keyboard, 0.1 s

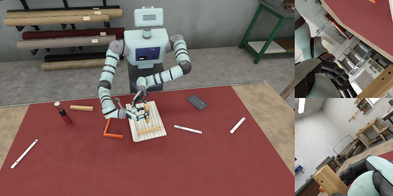R 1 709 535, 88 0 48, 48 0 -88, 16, tips 13 25 104, 19 53 105, 5 53 104. L -21 750 588, 48 -1 -88, 88 -1 48, 45, tips 13 -10 104, 20 -68 105, 6 -68 105. Base. Camera 981, 1 75 66, 100 -1 0

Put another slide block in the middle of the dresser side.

R> x15
